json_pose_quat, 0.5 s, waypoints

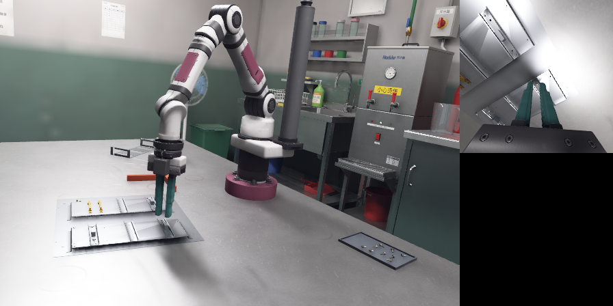R 370 133 38, 3 3 -100, -67 75 0, 13. Camera 711 862 376, -57 -79 -22, -82 56 10
{"arm": {"position": [0.370, 0.133, 0.038], "rotation": [0.018, -0.356, 0.934, 0.009], "gripper": 0.013}}

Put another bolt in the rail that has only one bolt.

{"arm": {"position": [0.326, 0.171, 0.063], "rotation": [0.015, -0.471, 0.882, 0.007]}}
